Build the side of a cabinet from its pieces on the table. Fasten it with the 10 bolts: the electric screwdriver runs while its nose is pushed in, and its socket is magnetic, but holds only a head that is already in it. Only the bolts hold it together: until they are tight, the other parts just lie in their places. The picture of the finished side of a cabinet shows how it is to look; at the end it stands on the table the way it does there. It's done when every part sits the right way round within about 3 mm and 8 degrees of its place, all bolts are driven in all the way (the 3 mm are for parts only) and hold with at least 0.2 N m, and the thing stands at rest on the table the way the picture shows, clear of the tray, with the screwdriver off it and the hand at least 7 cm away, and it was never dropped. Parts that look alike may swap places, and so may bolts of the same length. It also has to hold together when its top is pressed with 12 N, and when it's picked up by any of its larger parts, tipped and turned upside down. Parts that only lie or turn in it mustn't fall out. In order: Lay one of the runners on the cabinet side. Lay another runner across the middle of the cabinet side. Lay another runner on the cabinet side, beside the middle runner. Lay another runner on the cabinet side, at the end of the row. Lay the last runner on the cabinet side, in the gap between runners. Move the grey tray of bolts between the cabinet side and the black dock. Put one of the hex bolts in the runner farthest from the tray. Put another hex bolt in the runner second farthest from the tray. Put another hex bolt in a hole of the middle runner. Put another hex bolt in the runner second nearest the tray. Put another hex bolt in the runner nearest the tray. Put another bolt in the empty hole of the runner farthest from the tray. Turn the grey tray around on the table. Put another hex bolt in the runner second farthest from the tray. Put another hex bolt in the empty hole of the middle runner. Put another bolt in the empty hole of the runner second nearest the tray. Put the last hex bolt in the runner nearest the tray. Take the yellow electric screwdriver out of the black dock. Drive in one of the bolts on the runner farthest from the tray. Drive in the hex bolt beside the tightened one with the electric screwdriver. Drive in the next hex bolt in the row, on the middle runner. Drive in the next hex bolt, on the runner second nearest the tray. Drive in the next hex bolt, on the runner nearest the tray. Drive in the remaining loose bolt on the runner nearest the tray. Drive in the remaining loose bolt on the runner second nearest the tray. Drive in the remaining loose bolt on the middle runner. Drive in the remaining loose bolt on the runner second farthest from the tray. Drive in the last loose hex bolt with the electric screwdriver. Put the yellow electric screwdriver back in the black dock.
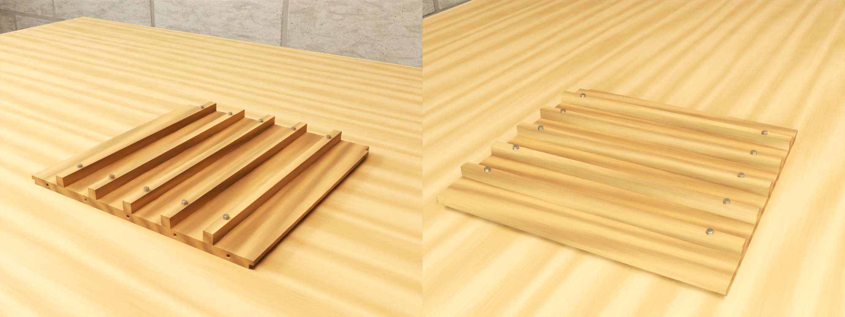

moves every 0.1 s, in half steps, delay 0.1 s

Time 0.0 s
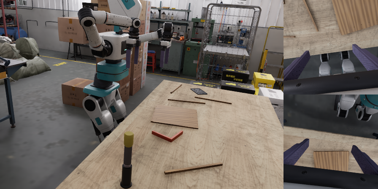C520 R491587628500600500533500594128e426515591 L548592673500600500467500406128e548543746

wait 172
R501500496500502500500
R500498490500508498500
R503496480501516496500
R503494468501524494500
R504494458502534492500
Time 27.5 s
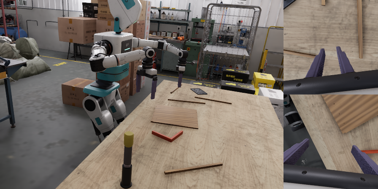C520 R515625595500600500565500424128e446573570 L591646718500600500489500401035e550572781

L517518516500498500500
hold
hold
hold
hold
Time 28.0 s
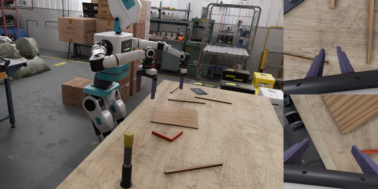C520 R515625595500600500565500424128e446573570 L594650722500600500491500400035e550574782

hold
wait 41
L501500496500500500505
L500502482e506494485
Re502496500 L496504464
L493504443e509502453
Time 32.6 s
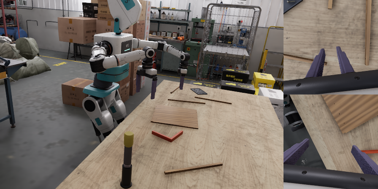C520 R515625596500600500565500424128e446574570 L594651719500600500491500400040e550573780

L492504426500500498497
L488512417
L492510412500502500500
L491510416500502500507
L493514424
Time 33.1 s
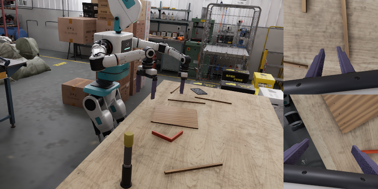C520 R515625595500600500565500424128e446572570 L592653698500600501490501401037e553575763

L495520441
L497524460
L501524480
L502520492
hold
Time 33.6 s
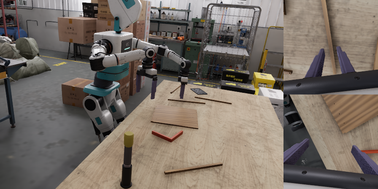C520 R515625595500600500565500424128e446572570 L591658686500600501490501401037e551579748

L500502500
L500500500
hold
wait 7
L500504500
L500510500
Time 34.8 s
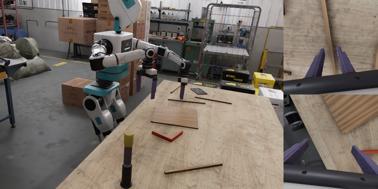C520 R515625595500600500565500424128e446572570 L591659686500600500490500401037e551579748

L500512500
L500512500
L500510500
L500510500
L500510500
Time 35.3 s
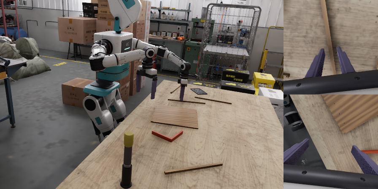C520 R515625595500600500565500424128e446572570 L591662686500600500490500401037e551581748

L498512500
L498512500
L500510500
L500506500
hold
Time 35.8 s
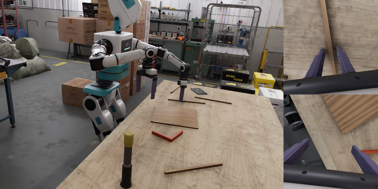C520 R515625595500600500565500424128e446572570 L591665686500600500490500401037e550583747

hold
hold
hold
hold
hold
L500500500500500500464
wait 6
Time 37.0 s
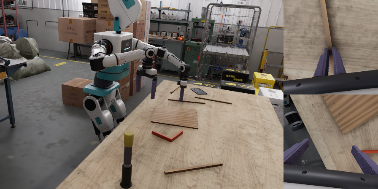C520 R515625595500600500565500424128e446572570 L591665686501600500490500401011e550583747

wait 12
R505496503502502500460 L500492500
R514490509506506501460 L500474500
R526482520512510503460 L498454500498500500500
R540472532518514504500 L491436496496500501500
R551462538521518505460 L482428490492498500500
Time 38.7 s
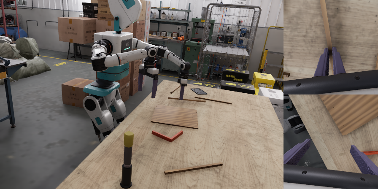C520 R518623598499600505562505422109e450572571 L591660686501600500490500401011e551580749

R558458542523520505460 L470426477486498499500e508466537
R561456545525520506460 L457432465478498499500
R563454547527522506460 L443440452469498499500
R563452547527522506500 L433446445466496498500
R563452547526522504470 L428446440464496498500
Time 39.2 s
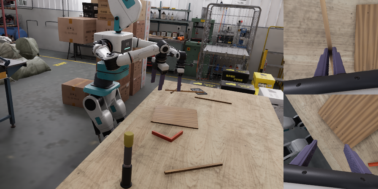C520 R534611610496596529545527415069e467570576 L581641678503598482491483402011e553574760

R565452548526522504500 L426444438461496499500e497502540
R567452548526522504500 L428444440461498499500
R567454548525522506500 L428444440462498497500
R565454546525522506500 L428444440464496498500
R560460545524522503500 L429444443464496498500
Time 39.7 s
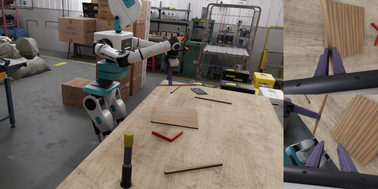C520 R552598623499585552525551417039e482567585 L561625662507586449493450414011e552575770

R549474544520518503500 L434446448466498498500e499512504
R539496544516514502500 L444454456469498499500
R525516543510508500500 L458464468478498499500
R513530540504504501500 L474476480486500499500
R508538539 L487490493
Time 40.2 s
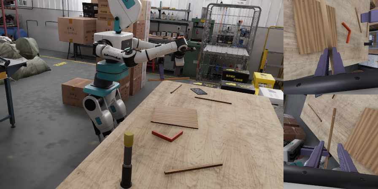C520 R564593635504575566511565425039e490568592 L545612649511568427495427431011e552579770

R505538534
R500532525 L502500500
R500520516
hold
R500502502
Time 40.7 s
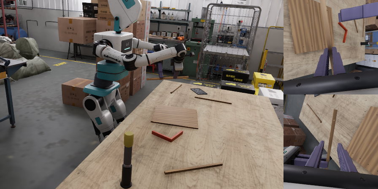C520 R565602643504575566510565425039e490573593 L543611648511566426494426433011e552579770

hold
hold
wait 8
R501504504
R500508508
R501514513
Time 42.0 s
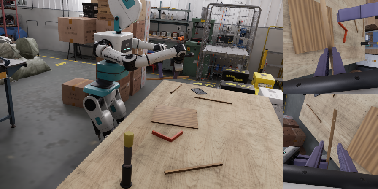C520 R565603644505575566511565425039e490574592 L543611648511566426494426433011e552579770

R501518515
R502520519
R504518517
R503514515
R502510511
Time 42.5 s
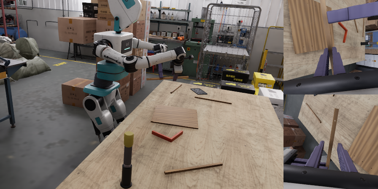C520 R566607649504575566511565425039e491576593 L543611648511566426494426433011e552579770

R501506504
hold
R500500500500502500460
hold
hold
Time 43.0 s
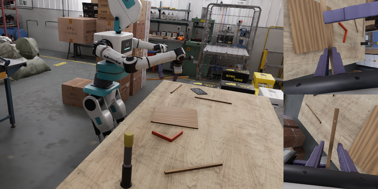C520 R566608650505575566510565425039e491577593 L543611648511566426494426433011e552579770

hold
hold
hold
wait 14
L500500500498500500525
hold
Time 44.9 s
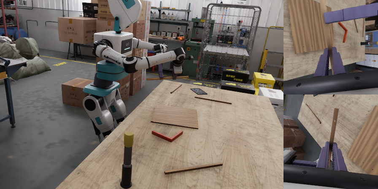C520 R566608650505575566510565425010e490577593 L543611648511566426494426433011e552579770

hold
hold
hold
hold
hold
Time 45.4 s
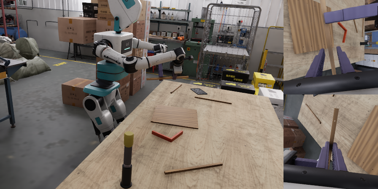C520 R566608650505575566510565425010e491577593 L543611648511565425494425434036e551579771

L501494506
R499500498 L500484518
R497494493 L500472537502500500500
R497484485 L496462552504500501540
R492480472498500500500 L502466564506500501540
R483480459494500501500 L508478574510500502540e486470560
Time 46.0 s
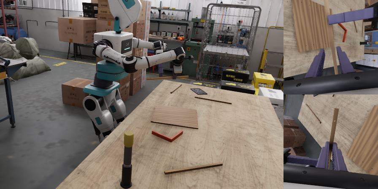C520 R565607648505575566510565425010e490576593 L543605656511566426494426433036e551576777

R467490447487500501500 L516496582516500502540
R451504437479500503500 L523512587520500503539
R441518435474502504500 L526524590524500503500
R434524438472502504500 L528526591526500504500
R430532437472502506500 L530528593526498504500
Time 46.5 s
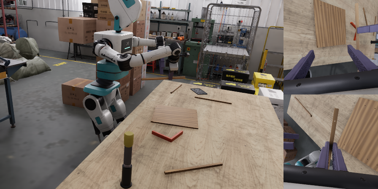C520 R555606633505584554508553416010e481572585 L548605678510577437496437423100e546570794

R427534432472502506500 L532528594526498504500
R427534432470502505500 L532526592528500504500
R427534432470504505500 L530524593528500504500
R427534432472502506500 L530526593526498504500
R429534432472502506500 L530528593526500504500
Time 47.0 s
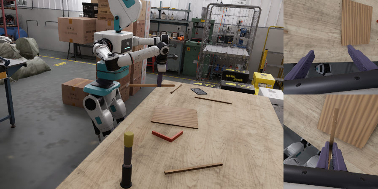C520 R536615615503596528504528404010e464571575 L556612704507590457499457410100e539568805

R433532435472502504500 L530528593526500504500e482490523
R436530440474502504500 L532528594526498504500
R445524452479502503500 L532524594526498504500
R461516464483502504500 L530524593528500504500
R478508479489502504500 L529522589526500502500
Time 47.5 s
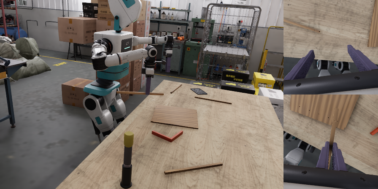C520 R518624598500600504502504400010e448571571 L564619730503598479501479402100e534567812

R492504492 L526522582524498501500
L521518570520498503500
L517512553514500501500
L509506531508500500500
hold
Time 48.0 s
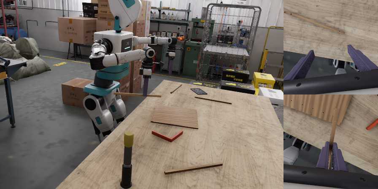C520 R515625595499600499501499400010e446571570 L570624750500600498501498400100e531567815

L500500500502500500500
hold
hold
L500500500
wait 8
L500500502 B503500504
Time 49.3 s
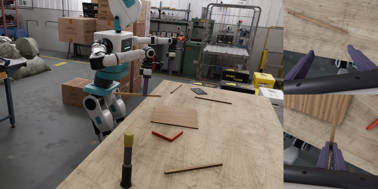C520 R515625595499600499501499400010e446571570 L571624751500600500501500400100e531567814

R511500507500496500500 L497500512500498500500 B514500517
R529500517500492500500 L491502531500492500500 B529501534
R547502529500488502500 L485504548500488500500 B542502549
R548502534500488502500 L481504549500488502500 B548502557
R535500527500492500500 L479500536500492502500 B548502556
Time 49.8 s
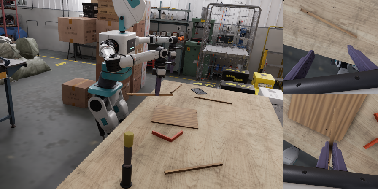C520 R541625603499600500516500401010e475571570 L574624766501600500516500401100e526567823

R512498511 L489498514500496500500 B540502547
R490500491500502498500 L506500491500502500500 B527501532
R469498472499508498500 L521498470500508500500 B511501514
R458498460500512498500 L529496455502512500500
R462498460502512499500 L526496457502512499500
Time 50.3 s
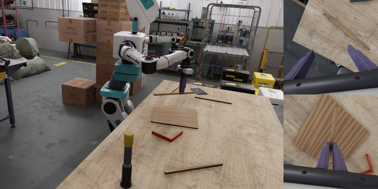C520 R575625615499600499531499405010e515572572 L581625781500600500531500405100e525567830

R477500474502508500500 L519500472500508500500
R490500490 L511502486
L503502497
hold
L498500500
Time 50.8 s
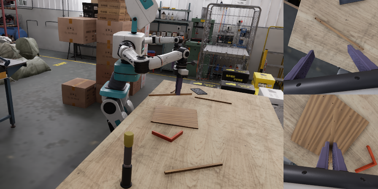C520 R568625609499600500525500403010e506571569 L585624774500600500525500403100e532568826

R500502498
hold
R500500500
hold
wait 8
R504502491500504500500
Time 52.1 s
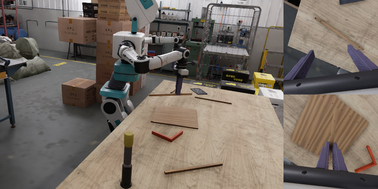C520 R568625609499600500525500403010e507571569 L585624774500600500525500403100e532568826

R509506479500512500500
R515514469500518500500
R520520459500522500500
R524524450500528500500
R527526445499530498500
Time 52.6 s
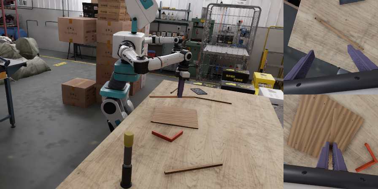C520 R571628603499600500513500401010e506572568 L585624774500600500525500403100e532568826

R527524447499528498500
R528518451498526500500
R524512460500522500500
R515510471500516500500
R508504483499508498500
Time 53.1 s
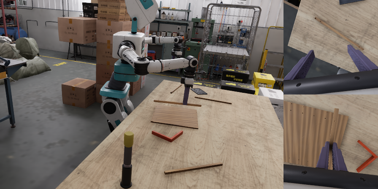C520 R578633589499600501487500401010e507573569 L585624774500600500525500403100e532568826

hold
R500500500
hold
hold
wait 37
R498510500
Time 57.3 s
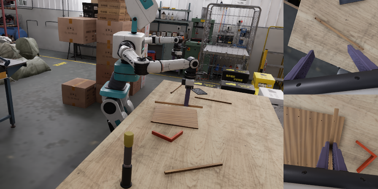C520 R579634587500600500484500401010e507573569 L585624774500600500525500403100e532568826

R498524501
R495540503500502500500
R495554503
R493564503
R493566503
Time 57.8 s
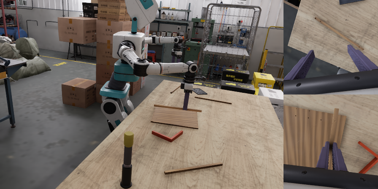C520 R578642588500600500483500401010e506576569 L585624774500600500525500403100e532568826

R494558501
R496546501502502500500
R498534500
R498524500
R500512498
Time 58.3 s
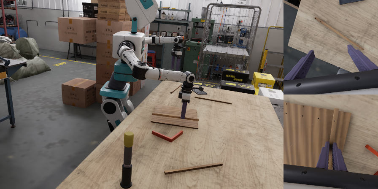C520 R577657588499600501482501402010e505580569 L585624774500600500525500403100e532568826

R500504498
hold
hold
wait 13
R500504502498500500500
R499512504
